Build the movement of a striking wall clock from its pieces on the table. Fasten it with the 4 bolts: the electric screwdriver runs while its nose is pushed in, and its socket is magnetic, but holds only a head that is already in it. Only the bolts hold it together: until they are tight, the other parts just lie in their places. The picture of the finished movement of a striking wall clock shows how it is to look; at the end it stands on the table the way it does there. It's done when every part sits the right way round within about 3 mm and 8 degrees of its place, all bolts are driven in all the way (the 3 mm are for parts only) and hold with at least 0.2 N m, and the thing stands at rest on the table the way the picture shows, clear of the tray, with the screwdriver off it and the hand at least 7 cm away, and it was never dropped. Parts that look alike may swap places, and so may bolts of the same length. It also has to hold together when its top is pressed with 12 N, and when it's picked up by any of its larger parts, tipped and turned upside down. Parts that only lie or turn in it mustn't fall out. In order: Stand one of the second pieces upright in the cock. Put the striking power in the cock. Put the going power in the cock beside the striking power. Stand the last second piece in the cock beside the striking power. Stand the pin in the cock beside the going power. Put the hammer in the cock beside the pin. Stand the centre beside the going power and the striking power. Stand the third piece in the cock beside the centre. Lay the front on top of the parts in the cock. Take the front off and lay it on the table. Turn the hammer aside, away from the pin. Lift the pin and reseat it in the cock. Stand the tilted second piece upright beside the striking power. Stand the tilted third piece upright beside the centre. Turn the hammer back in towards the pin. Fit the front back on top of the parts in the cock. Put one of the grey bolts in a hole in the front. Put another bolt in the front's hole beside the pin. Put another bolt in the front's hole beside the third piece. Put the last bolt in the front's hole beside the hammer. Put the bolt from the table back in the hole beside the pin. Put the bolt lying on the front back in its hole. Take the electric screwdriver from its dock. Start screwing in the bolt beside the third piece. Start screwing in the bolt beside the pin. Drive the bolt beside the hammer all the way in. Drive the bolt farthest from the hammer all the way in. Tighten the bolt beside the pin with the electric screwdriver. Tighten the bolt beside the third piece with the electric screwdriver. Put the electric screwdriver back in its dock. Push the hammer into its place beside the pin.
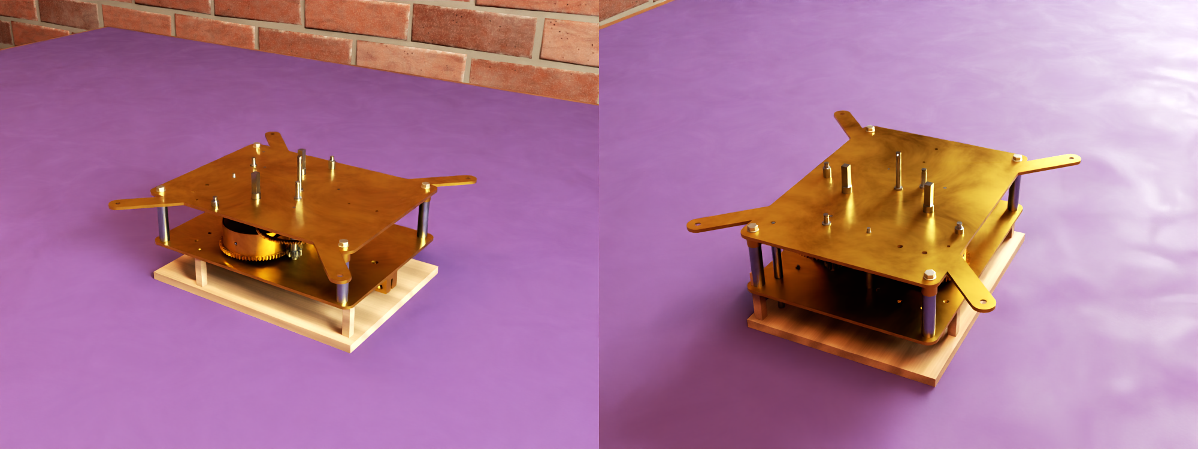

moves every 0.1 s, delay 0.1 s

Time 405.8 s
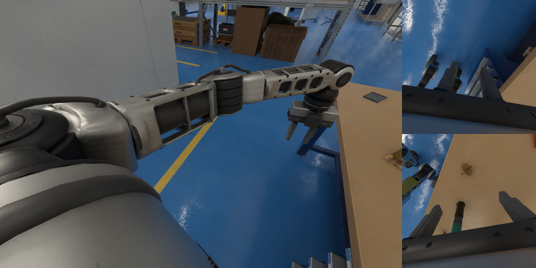C545 R623561231500600500597500523108e613524165 L581594335500600492594497467042e508541321 E542545

R500500503 L498500502 B500500428
R500500506500499500500 L495500504500499500500 B500500433
R499500509500498500500 L492500507500498500500 B500500439
R498500511499497500500 L490500508500497500500 B500500447
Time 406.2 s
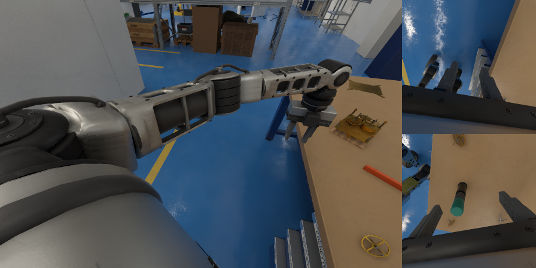C545 R623561232500600501597500524108e613524166 L580594336500600492595497468042e508541322 E542545

R498500513499497500500 L488500509500497500500 B500500455
R498500515500497500500e504494513 L486500510500497500500e484500513 B500500464
R498500517500496500500 L484500511500496500500 B500500473
R497499519500496500500 L482500511500496500500 B500500483
